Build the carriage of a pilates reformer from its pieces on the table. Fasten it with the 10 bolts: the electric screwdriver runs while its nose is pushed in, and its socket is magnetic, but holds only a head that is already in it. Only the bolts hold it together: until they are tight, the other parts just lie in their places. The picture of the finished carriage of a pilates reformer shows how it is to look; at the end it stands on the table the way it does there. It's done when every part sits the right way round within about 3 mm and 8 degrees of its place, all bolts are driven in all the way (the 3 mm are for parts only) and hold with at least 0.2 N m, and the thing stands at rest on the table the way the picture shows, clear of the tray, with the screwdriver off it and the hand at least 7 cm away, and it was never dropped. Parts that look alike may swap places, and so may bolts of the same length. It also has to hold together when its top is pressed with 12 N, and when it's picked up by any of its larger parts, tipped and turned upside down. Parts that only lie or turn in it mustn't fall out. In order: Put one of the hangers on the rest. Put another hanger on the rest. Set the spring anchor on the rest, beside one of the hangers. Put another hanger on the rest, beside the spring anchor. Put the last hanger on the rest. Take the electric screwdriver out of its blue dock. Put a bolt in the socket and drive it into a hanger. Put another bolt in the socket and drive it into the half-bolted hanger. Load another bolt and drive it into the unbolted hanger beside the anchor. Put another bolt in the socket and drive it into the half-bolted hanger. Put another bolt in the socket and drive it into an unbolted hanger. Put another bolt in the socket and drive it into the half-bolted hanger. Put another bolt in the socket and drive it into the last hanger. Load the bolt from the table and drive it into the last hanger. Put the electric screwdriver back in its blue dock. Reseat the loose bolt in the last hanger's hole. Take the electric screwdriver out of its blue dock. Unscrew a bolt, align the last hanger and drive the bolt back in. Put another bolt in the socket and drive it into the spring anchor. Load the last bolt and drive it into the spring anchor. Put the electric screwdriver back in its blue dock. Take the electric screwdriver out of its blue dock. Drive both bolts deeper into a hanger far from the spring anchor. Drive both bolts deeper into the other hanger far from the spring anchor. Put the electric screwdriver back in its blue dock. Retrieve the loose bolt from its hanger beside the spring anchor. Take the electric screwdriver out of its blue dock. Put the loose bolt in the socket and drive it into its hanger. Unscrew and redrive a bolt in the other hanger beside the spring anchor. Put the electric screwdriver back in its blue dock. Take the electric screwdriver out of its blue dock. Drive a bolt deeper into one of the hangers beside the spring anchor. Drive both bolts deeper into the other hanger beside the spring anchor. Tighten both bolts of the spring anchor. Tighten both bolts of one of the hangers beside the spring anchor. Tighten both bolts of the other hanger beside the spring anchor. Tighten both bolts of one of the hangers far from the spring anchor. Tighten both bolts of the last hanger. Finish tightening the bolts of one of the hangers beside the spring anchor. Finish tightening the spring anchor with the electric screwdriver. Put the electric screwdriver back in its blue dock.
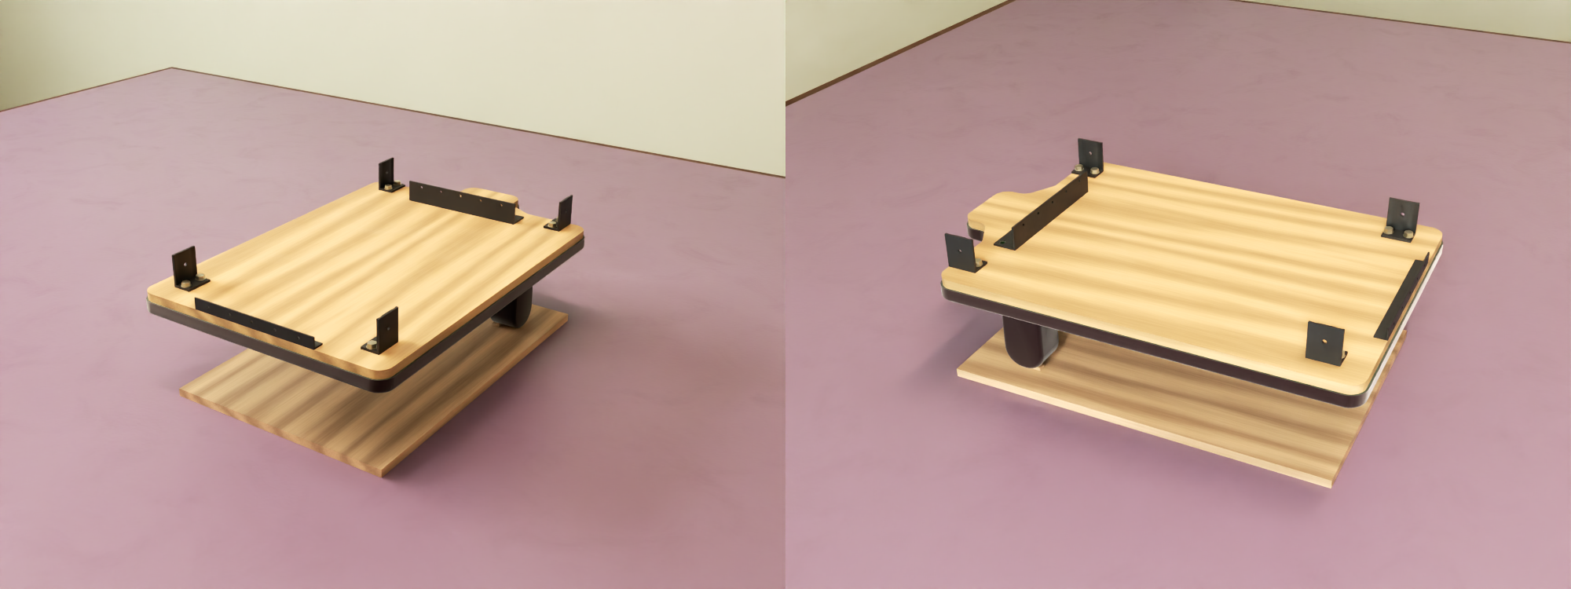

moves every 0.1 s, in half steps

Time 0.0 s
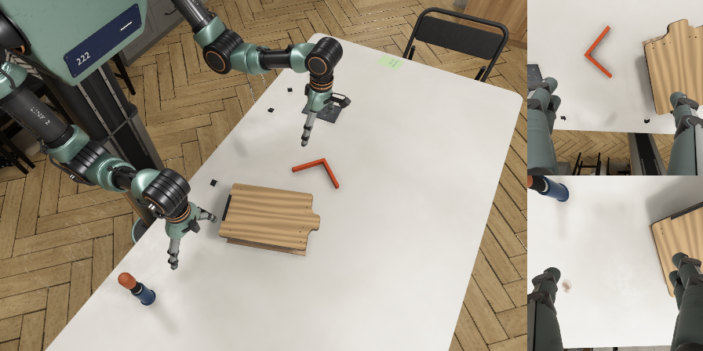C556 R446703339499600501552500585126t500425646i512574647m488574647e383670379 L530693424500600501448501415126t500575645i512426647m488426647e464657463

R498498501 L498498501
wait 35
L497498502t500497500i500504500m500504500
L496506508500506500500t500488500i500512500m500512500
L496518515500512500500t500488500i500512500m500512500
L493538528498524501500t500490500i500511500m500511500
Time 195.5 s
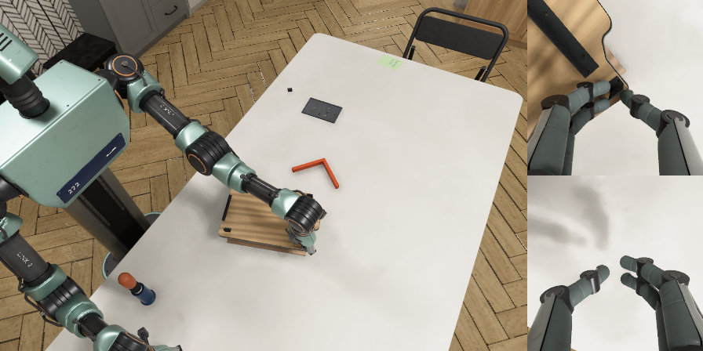C556 R427760274516599500583487554012t500485646i512514646m488514647e354731312 L517747355500599511559509420012t500515646i512486646m488486647e453689397

L497476502
L497470502
L497466502
L497464502
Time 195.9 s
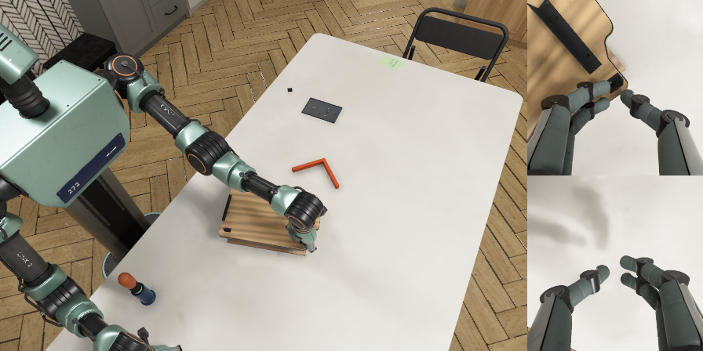C556 R427760274516599500583487554012t500485646i512514646m488514647e354731312 L517741355500599511559509420012t500515646i512486646m488486647e453688397

L497468502
L497476502
L497488502
hold
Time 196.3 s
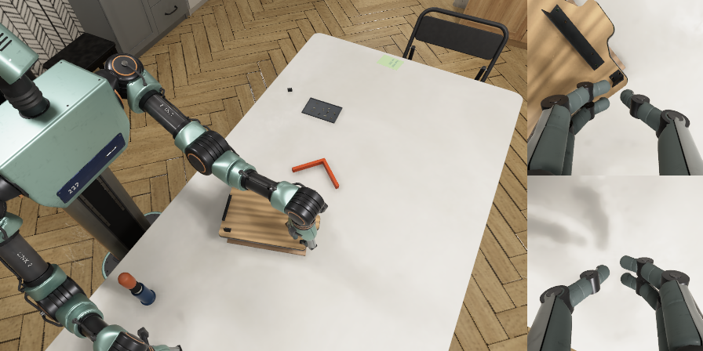C556 R427760274516599500583487554012t500485646i512514646m488514647e354731312 L517737355500599511559509420012t500515646i512486646m488486647e453688397

hold
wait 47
R498494501 L497494502
R498488501e504490499 L497488502
R498478501e503478500 L497478502e502476499
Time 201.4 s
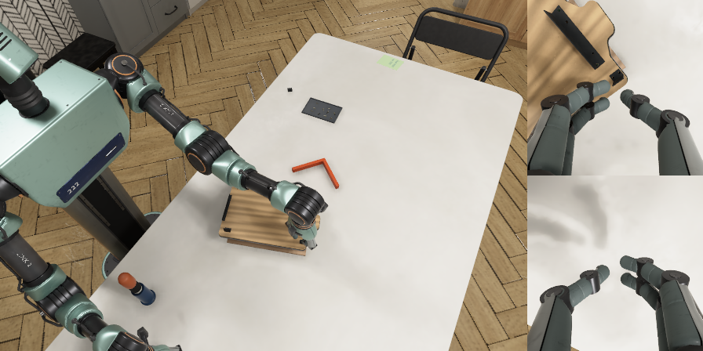C556 R427758274516599500583487554012t500485646i512514646m488514647e354731312 L517736355500599511559509420012t500515646i512486646m488486647e453687397

R498468501e503468500 L498468504e502464499
R497460502e503460500 L498460504e502456499
R498452501e503452500 L498452504e503448500
R500444503e503444500 L497444502e502438499
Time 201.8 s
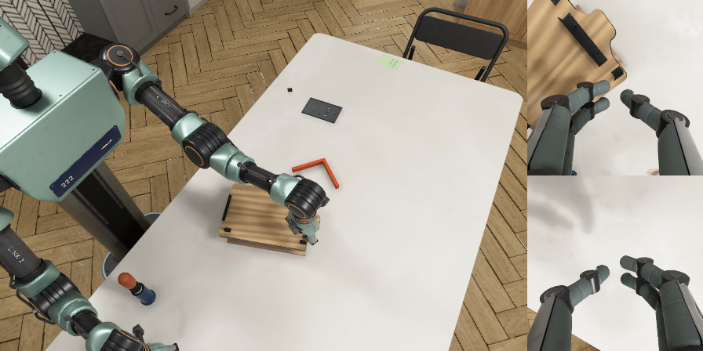C556 R427750274516599500583487554012t500485646i512514646m488514647e354723312 L517727355500599511559509420012t500515646i512486646m488486647e453680397

R500438503e503436500 L497438502e502432499
R498434501e501428502 L497432502e502426499
R498426501e501418502 L498426504e500418500
R498422501e499408506 L497424502e498412501
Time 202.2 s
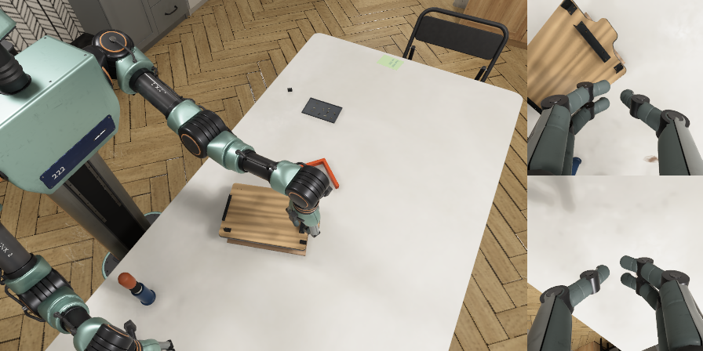C556 R427736274516599500583486554012t500485646i512514646m488514647e355712311 L517713355500599512559510420012t500515646i512486646m488486647e454667396

R500420503e498398507 L495422504e497406502
R498418501e496386511 L495416504e495400504
R498418501e491376514 L495418506e492396506
R500420503e487368520 L495420506e490394507
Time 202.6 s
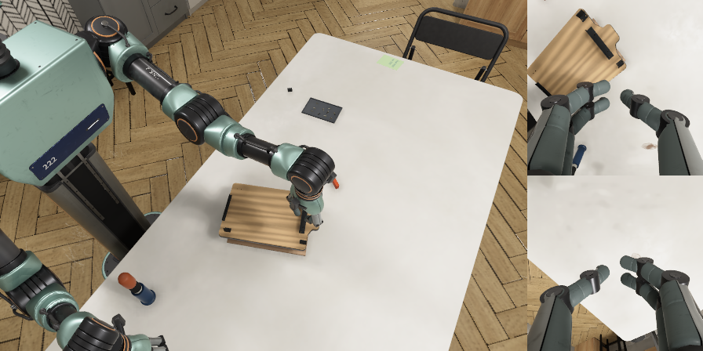C556 R427719274516599500583486554012t500485646i512514646m488514647e357701309 L517697354499599513559511420012t500515646i512486646m488486647e455653396

R500420503e485358523 L493422508e487390510
R500424503e480352527 L493424508e484392509
R497426502e478346531 L493428508e483392510
R496432505e481346534 L490436507e481398511
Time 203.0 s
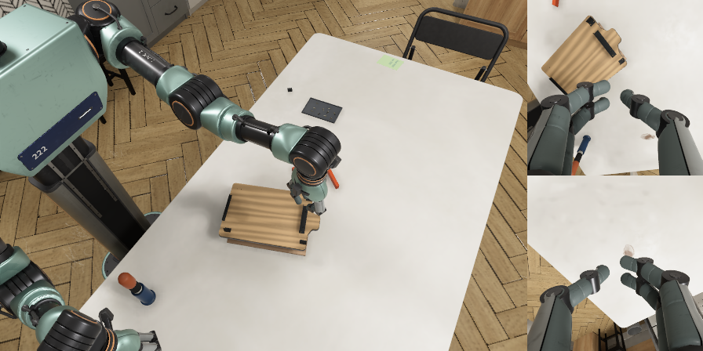C556 R428705273519598500583484554012t500485646i512514646m488514647e357690307 L518682354498599513559512420012t500515646i512486646m488486647e456639395

R496438505e483344540 L492442509e480404513
R496444505e485346541 L492450509e478410514
R496450505e485352543 L492456509e478416514
R498460507e485360543 L492466509e477426512
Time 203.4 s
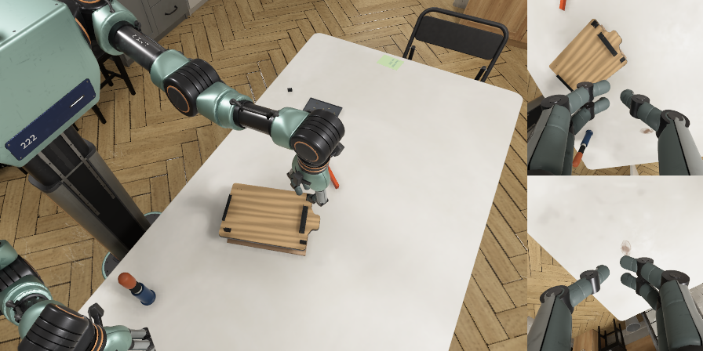C556 R428695273519598500583484554012t500485646i512514646m488514647e357680307 L518672354498599513559512420012t500515646i512486646m488486647e456628395

R498470507e485374543 L492476509e478436514
R496480505e483390537 L492486509e480448513
Re481406534 Le481456511
Re480424530 L492498506e484464509
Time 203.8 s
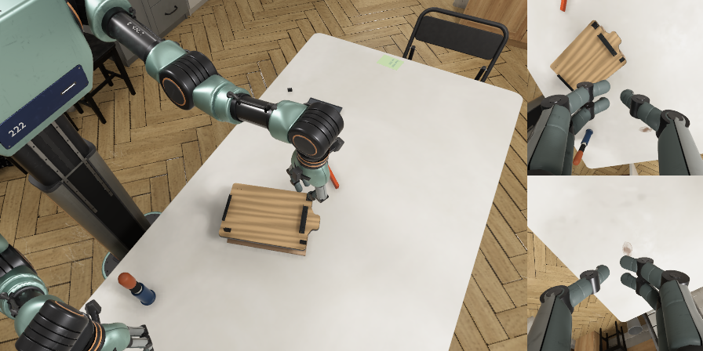C556 R427692274516599500583487554012t500485646i512514646m488514647e357671309 L517669354499599512559511420012t500515646i512486646m488486647e455623396

Re485440523 Le488468507
Re490454517 Le492476506
hold
hold
